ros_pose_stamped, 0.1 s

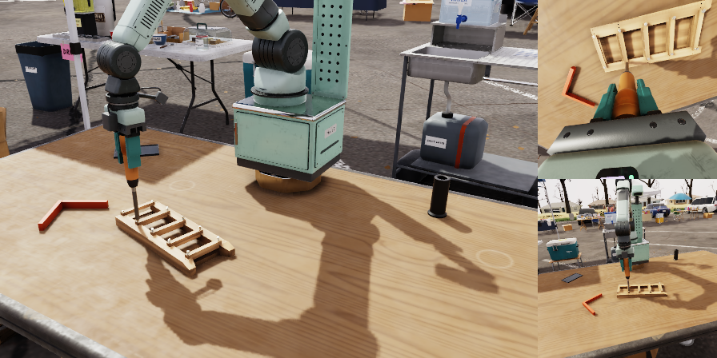R 473 -151 193, 3 1 -100, 27 96 2, 34. Camera 1232 675 616, -78 -47 -40, -52 86 0
pose: {position: {x: 0.4727, y: -0.1515, z: 0.1927}, orientation: {x: 0.137, y: 0.991, z: 0.007, w: 0.013}}
gripper: {position: 0.0340}

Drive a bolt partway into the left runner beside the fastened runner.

pose: {position: {x: 0.4722, y: -0.1519, z: 0.1895}, orientation: {x: 0.136, y: 0.991, z: 0.001, w: 0.012}}
gripper: {position: 0.0000}
